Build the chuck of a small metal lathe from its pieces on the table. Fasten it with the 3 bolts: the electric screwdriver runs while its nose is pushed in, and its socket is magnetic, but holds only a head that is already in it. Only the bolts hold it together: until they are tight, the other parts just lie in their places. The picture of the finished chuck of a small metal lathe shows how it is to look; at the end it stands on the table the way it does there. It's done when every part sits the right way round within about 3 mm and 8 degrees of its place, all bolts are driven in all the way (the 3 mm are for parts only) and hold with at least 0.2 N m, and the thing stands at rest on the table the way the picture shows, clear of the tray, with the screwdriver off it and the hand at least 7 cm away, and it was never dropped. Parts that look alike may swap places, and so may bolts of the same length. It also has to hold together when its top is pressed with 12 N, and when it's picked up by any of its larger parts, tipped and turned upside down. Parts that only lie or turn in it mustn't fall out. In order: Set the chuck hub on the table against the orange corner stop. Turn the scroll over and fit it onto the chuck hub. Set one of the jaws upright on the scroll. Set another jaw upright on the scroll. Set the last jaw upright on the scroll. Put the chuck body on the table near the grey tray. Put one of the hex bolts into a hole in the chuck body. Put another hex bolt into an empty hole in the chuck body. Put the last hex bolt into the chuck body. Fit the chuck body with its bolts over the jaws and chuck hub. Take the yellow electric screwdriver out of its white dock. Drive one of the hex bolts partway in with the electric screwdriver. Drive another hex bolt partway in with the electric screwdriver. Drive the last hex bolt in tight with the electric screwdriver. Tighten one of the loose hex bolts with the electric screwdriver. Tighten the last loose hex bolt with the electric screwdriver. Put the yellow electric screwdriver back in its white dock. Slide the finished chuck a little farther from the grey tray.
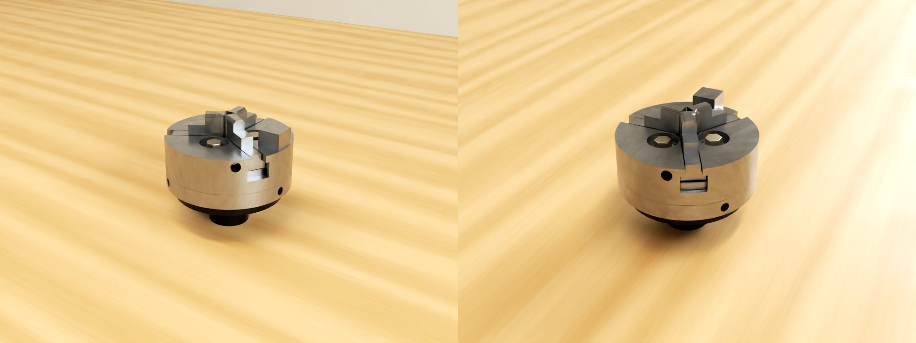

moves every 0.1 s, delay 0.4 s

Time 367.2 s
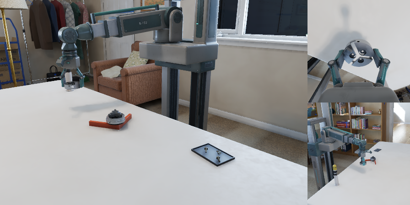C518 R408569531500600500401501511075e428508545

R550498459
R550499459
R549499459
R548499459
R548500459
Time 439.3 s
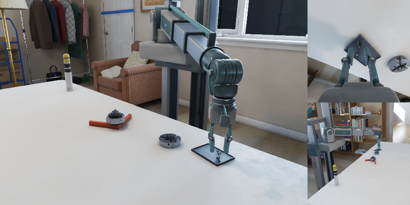C518 R548588417501600499401501514029e543526441

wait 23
R500502501500500501492
R499505503
R499508505
R499509506500501500500
R500509505
R501509502
R501507501
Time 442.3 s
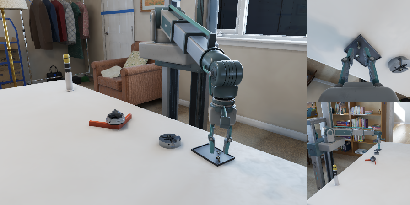C518 R547589418500600499401500515021e543527441

hold
R500502500
R500501500500500500486
hold
hold
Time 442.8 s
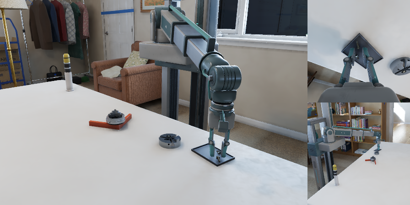C518 R548592419500600499401500515021e543530443

hold
R500500500500500500497
hold
hold
hold
